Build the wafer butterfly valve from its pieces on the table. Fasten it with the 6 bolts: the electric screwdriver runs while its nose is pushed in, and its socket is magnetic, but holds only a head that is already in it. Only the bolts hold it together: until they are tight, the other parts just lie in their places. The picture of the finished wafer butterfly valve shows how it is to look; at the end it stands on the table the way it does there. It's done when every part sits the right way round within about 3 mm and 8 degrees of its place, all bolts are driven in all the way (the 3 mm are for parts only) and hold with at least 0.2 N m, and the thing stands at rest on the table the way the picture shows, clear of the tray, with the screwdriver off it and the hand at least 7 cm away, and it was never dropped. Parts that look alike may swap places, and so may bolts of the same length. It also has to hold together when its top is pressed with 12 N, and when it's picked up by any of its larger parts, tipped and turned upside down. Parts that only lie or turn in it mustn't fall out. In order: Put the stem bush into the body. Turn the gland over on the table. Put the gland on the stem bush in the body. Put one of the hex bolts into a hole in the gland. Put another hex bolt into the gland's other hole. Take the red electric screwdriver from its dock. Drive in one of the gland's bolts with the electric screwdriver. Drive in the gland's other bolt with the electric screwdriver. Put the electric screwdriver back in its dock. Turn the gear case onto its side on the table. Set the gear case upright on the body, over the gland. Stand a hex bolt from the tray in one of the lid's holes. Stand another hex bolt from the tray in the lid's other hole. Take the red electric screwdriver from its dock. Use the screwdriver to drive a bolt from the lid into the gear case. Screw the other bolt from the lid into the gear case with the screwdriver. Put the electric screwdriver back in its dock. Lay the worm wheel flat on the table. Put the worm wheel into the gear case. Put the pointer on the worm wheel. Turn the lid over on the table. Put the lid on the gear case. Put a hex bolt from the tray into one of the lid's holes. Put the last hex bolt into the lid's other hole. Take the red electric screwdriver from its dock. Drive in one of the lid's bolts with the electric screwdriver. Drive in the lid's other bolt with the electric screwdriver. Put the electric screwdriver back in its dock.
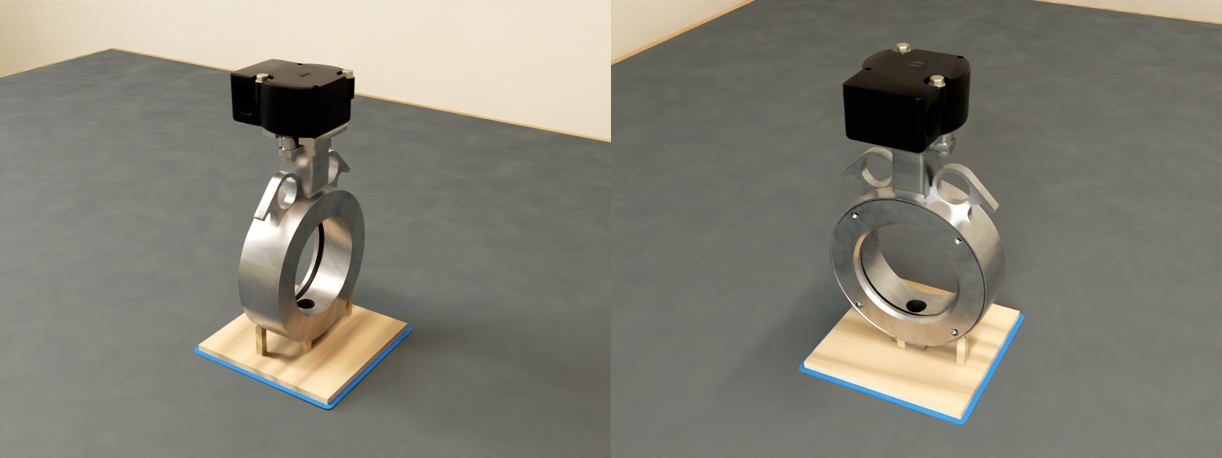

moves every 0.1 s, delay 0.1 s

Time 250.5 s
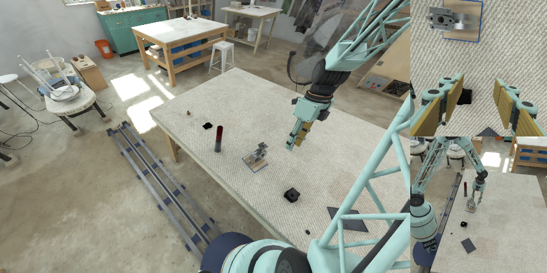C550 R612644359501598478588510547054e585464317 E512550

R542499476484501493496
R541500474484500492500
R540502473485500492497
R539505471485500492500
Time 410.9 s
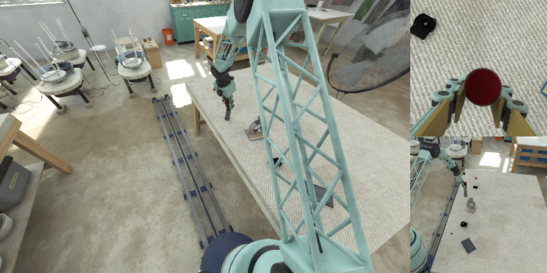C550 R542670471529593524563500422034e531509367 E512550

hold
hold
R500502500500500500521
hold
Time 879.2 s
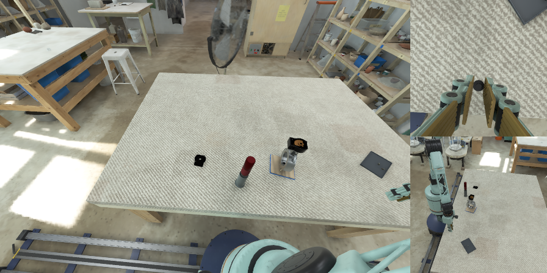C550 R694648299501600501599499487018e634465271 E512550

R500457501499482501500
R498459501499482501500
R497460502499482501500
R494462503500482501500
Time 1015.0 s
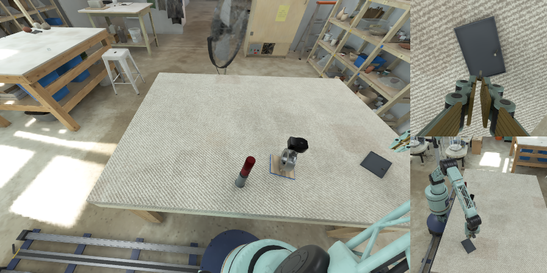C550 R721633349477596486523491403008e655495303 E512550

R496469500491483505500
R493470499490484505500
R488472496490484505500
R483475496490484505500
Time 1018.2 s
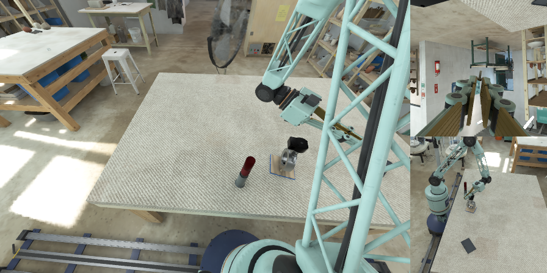C550 R624599332577519440563485576008e557474337 E512550

R463505510491487497500
R460504511491487497500
R458506512492488497500
R457508512493491497500
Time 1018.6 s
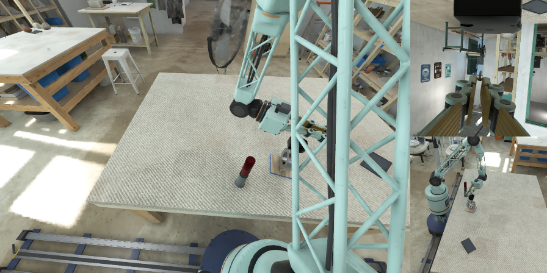C550 R608600336590507457543493590008e536480343 E512550

R461509511496494498500
R468508509498498499500
R479508506499500500500
R488508504
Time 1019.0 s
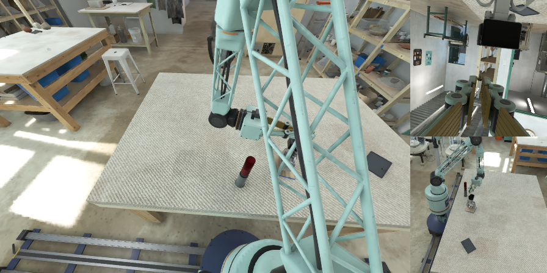C550 R591603340595501468532498595008e517487347 E512550

R495505501
hold
hold
hold
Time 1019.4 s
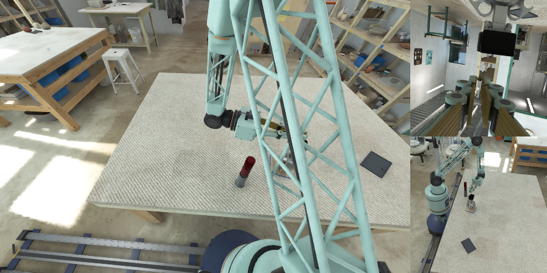C550 R588606341595500468532499595008e515490348 E512550

hold
hold
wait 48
R500502500
R501507499
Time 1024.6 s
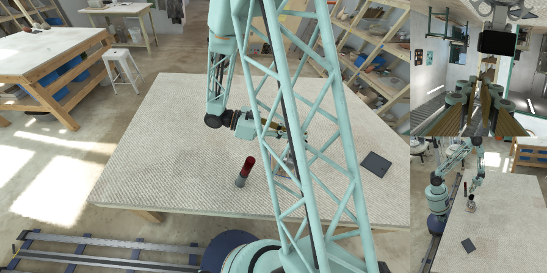C550 R588606341594501467533499594008e515489348 E512550

R501511499499500500500
R501511500
R500509500499500500500
R500506500
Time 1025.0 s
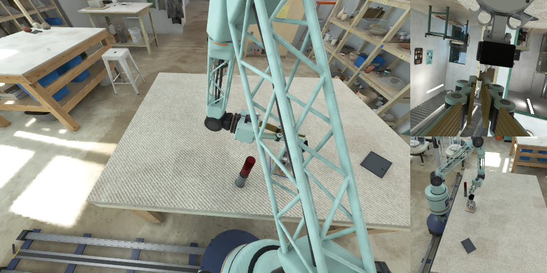C550 R588610341595500467533500595008e514493351 E512550

R500505500499500501500
R500504500
R500503500
hold
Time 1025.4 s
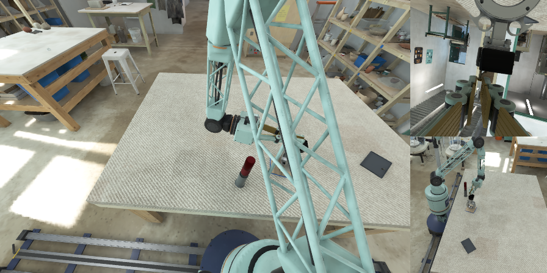C550 R588612341594500467533501594008e513495353 E512550

R500501500
R500501500
R500502500
hold
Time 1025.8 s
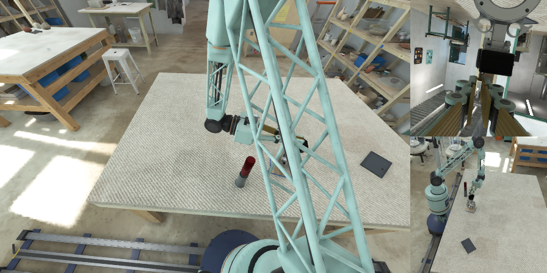C550 R588613341594500467533501594008e513496353 E512550

hold
R500500500
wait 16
R500501500
hold
R499502500
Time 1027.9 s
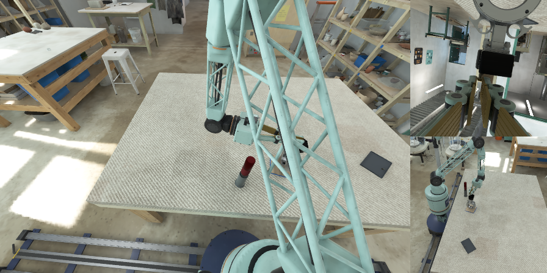C550 R588613341594500467533501594008e513496354 E512550

hold
R500502500
R500502500
hold
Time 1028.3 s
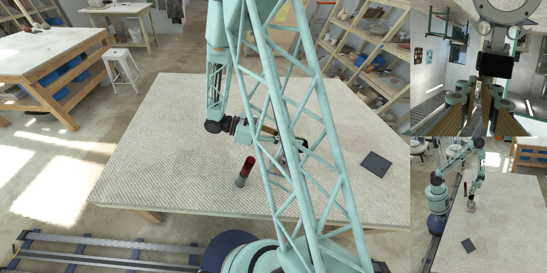C550 R588614341594500467533501594008e513497354 E512550

R500501500
R500501500
R500502500
R500502500
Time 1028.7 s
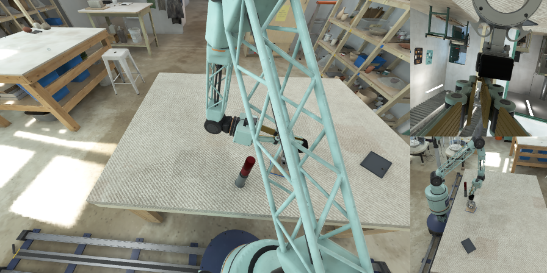C550 R588614341594500467533501594008e513497354 E512550

hold
R500501500
hold
hold
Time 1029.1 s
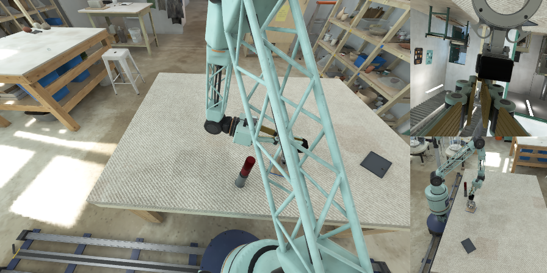C550 R588615341594500467533501594008e513498355 E512550

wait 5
R500500500500500500509
hold
hold
hold
hold
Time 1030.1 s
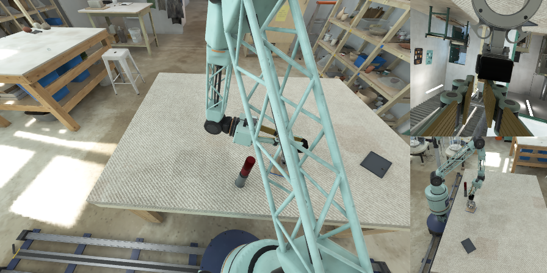C550 R588615341594500467533501594017e513498355 E512550

hold
hold
R496496501
R491491503
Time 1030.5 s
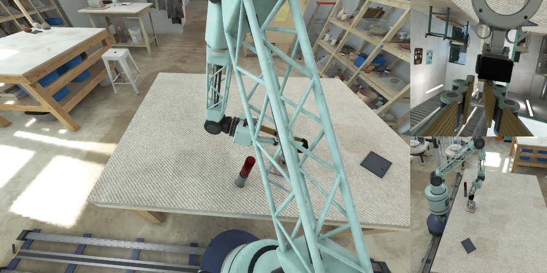C550 R588615341594500467533501594017e513498355 E512550

R490489503
R492491503
R496495501
hold
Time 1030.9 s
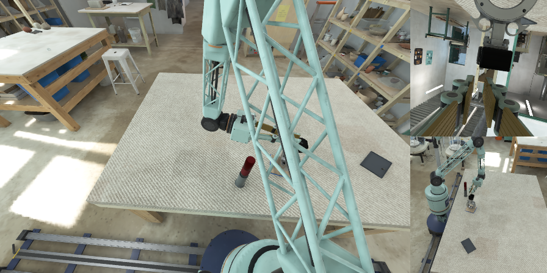C550 R584611342595501467533501595017e511494351 E512550

R500500500
hold
hold
hold
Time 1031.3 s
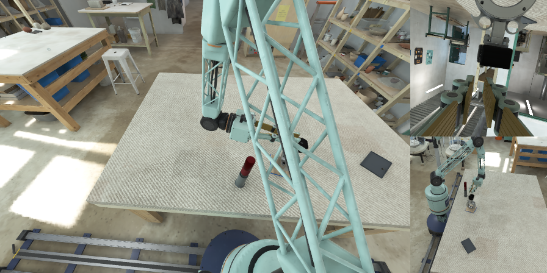C550 R584611342594501467533501594017e511494351 E512550

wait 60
R502499499
R507495498
R516492495500501500500
R529492490500503501500
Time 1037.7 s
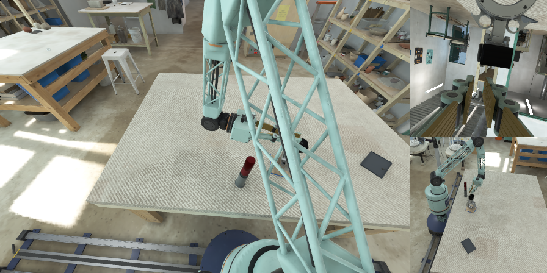C550 R585610342594500467533501594017e512494351 E512550

R540494487500505503503
R546494486501509506503
R547494486502512508503
R545493487503514509496
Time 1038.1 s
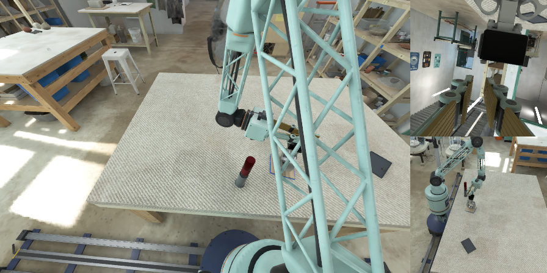C550 R601607337591505459541503591020e529487349 E512550

R541493488503514510493
R540493489504514510500
R541493489505514510500
R542495490505513510500
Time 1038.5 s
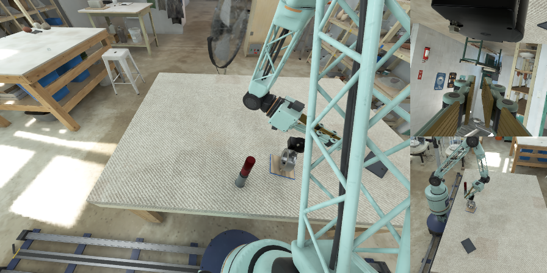C550 R617604332580518442558506581013e554477341 E512550

R543497491506513509500
R544499494507513509500
R545500497507512509497
R545501501508511508500
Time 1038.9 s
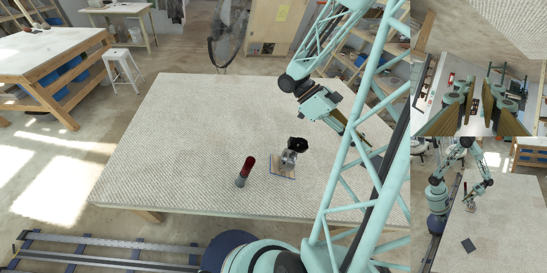C550 R636603328560535428574510566014e575471330 E512550

R545502504509511507500
R545502505509512507500
R546504507510511507500
R547506507511511506500
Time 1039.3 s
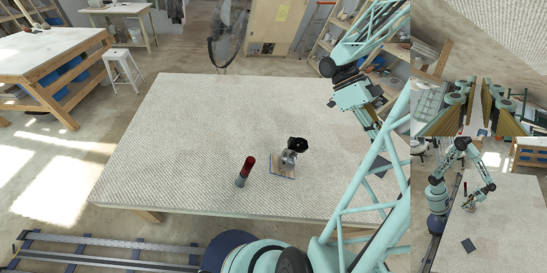C550 R659603329535553423586514549011e594471323 E512550

R547506506512511505500
R547506507512511505503
R545505507513511504503
R546506507513510503503
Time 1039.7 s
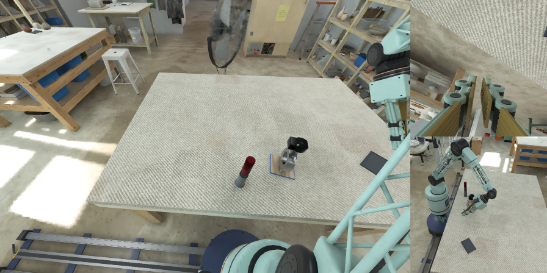C550 R679605332514568428593517533011e613475318 E512550

R546507506514510502496
R546508507514511501500
R546506506515511500500
R548508507515511500500
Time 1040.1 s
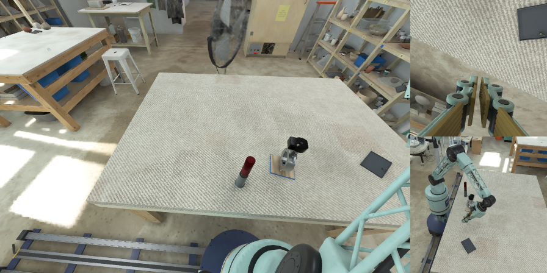C550 R697607334499579439596517521006e629480312 E512550

R547508506515511499500
R544512507515510497500
R539514505514509496495
R533519504514509496500
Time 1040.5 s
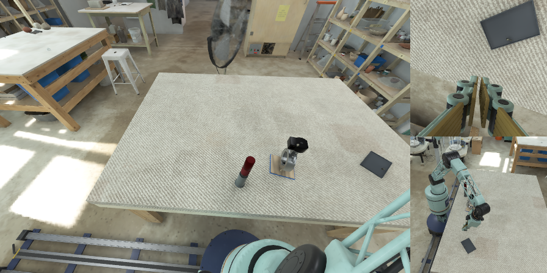C550 R719611337489591460599515505005e644486305 E512550

R527526503513509495500
R518532502513509494500
R511539502513510493500
R504545500513510492500
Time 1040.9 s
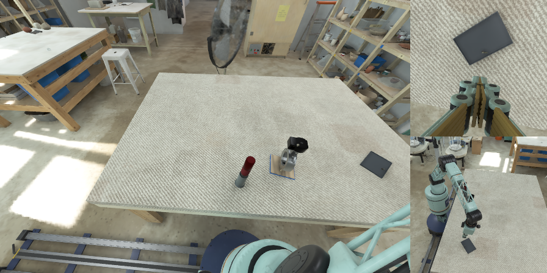C550 R731622338488597478599510492000e652489298 E512550

R498549499513509492500
R497547499511508493500
R498541500508506494500
R498534501505503496500
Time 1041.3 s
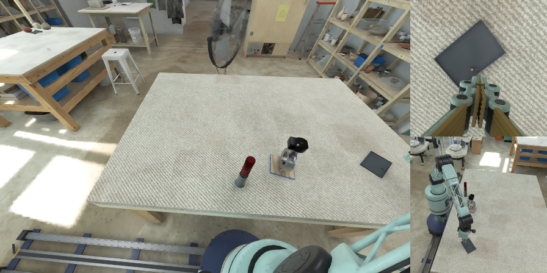C550 R732643337495600495598503479000e654489294 E512550

R498526499503501497500
R499520499
R499515500501501499500
R500511500
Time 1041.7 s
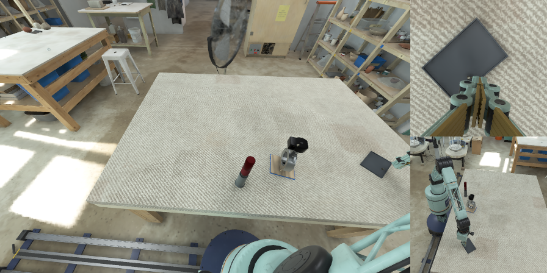C550 R732655337499600499597501477000e657491294 E512550

R500507500
R500505500
R500504500
R500503499
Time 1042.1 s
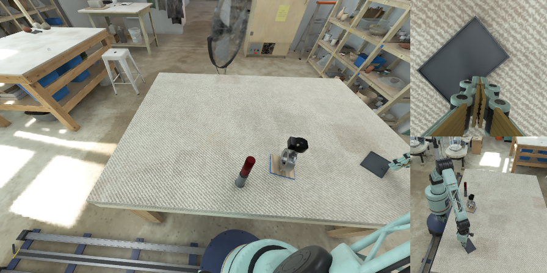C550 R732658337500600500597500476000e658493295 E512550

R500502499
R500502500
hold
R500502500
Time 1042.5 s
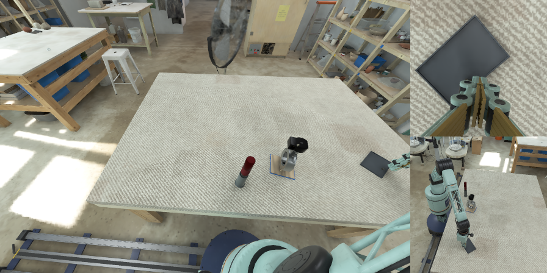C550 R732660337500600500597500476000e658494295 E512550

hold
hold
hold
hold
hold
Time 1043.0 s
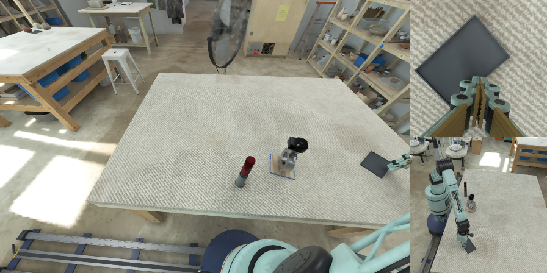C550 R732660337500600500597500476000e658494295 E512550

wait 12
R500503500
R500508500
R500510501
R500508501
R498504501
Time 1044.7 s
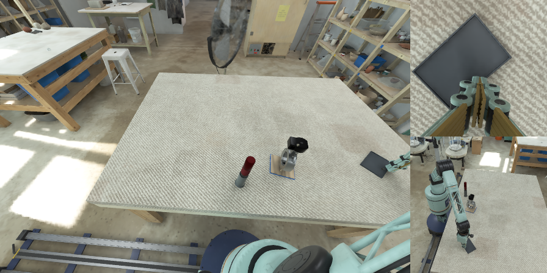C550 R732663337500600500597500476000e659495295 E512550

R495502501
R493500502
R492499502
R492500502
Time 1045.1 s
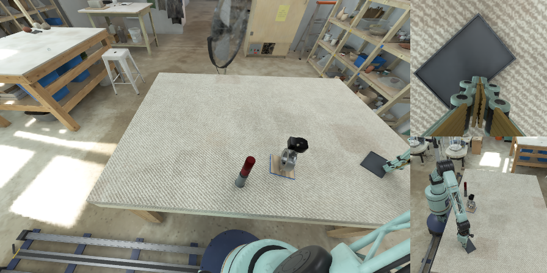C550 R730664337500600500597500476000e659495296 E512550

R492500502
R493501502
R492501502
R492501502
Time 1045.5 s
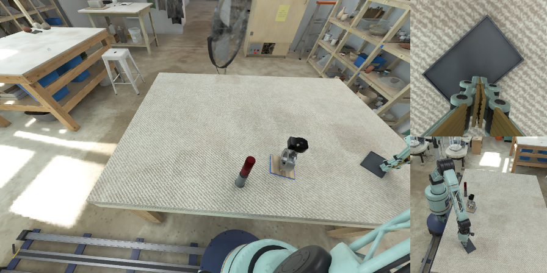C550 R727664338500600500597500476000e657494297 E512550

R492500502
R496497501
R500493500500500501530
R503486499
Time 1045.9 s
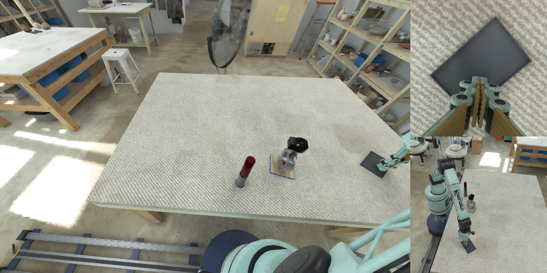C550 R724664339500600500597500476000e656492297 E512550

R503479499500500500540
R503477500500500500540
R502479500500500500540
R501485500500500500540
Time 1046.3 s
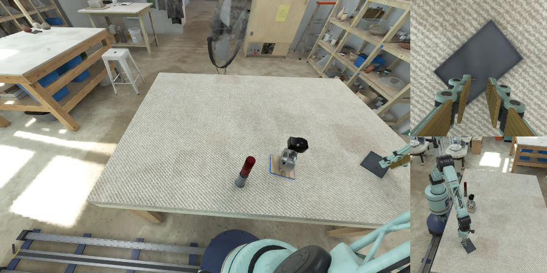C550 R725655339500600500597500476036e653489295 E512550

R500489500500500500530
R500496500
R500498500
hold
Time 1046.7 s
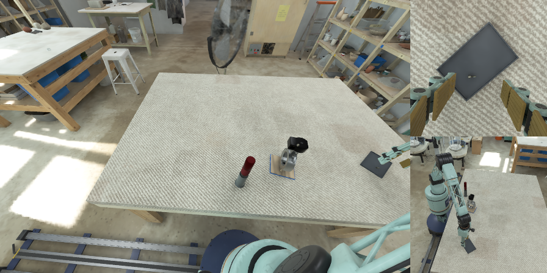C550 R725651338500600500597500476080e651486294 E512550

hold
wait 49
R500500500500500500497
R498497501500504501500
R497494501500509502493
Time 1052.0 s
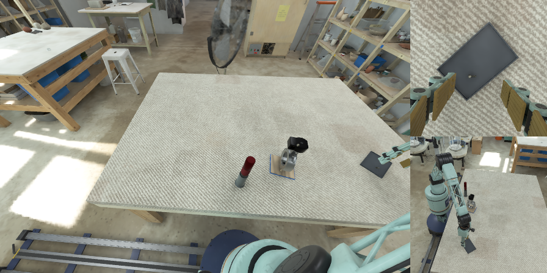C550 R725650339500600500597500476080e651486294 E512550

R496495501500514502500
R497498500499517502495
R498500500499517503500
R499500500500517503495
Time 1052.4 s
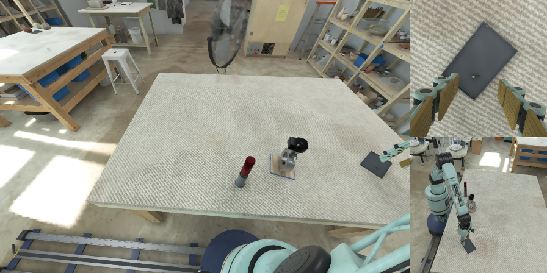C550 R724648339497600500590502457069e651486294 E512550

R498501500500518503500
R498501501499518503495
R498501501499517503500
R498501501499517503495
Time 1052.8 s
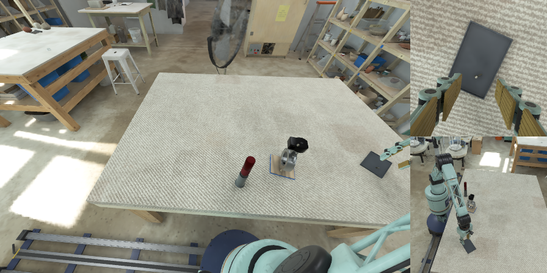C550 R723649339493600500575505434060e652487294 E512550

R498501501499517503500
R498502501499517503495
R498501500499517503500
R499501500498517503495
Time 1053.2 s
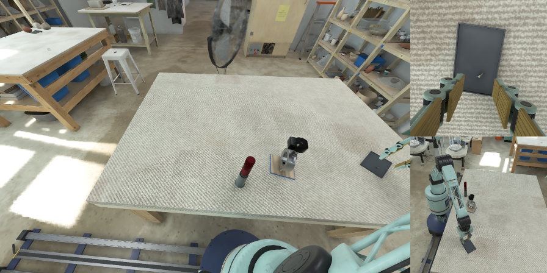C550 R722649340489599501555507417052e654489294 E512550

R498502500498518503500
R498502500498518503495
R498502500498517503500
R499502500498517503495
